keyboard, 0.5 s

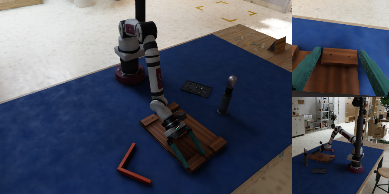R 185 702 472, 54 49 -69, -79 1 -61, 80. Camera 741, 0 65 76, 100 -1 0

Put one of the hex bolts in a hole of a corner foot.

> d10 r63 w22 i3 q1 j2
